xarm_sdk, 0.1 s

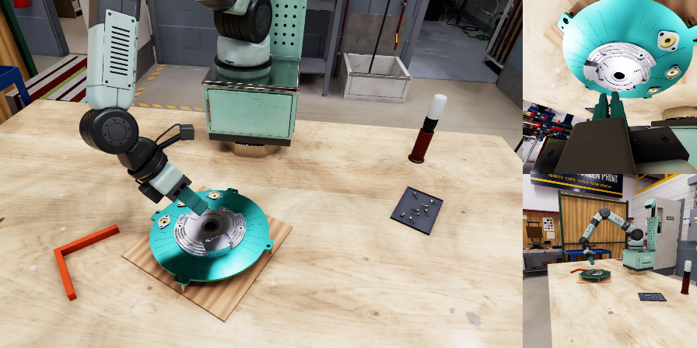R 450 -56 131, -16 53 -83, -70 -66 -28, 8. Camera 916 107 600, -78 -6 -62, -11 99 3
arm.set_servo_cartesian([450.1, -56.1, 131.3, -161.4, 28.5, -37.8])
arm.set_gripper_position(74)

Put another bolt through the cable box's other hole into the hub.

arm.set_servo_cartesian([451.1, -54.1, 129.8, -171.0, 28.1, -52.9])
arm.set_gripper_position(1)
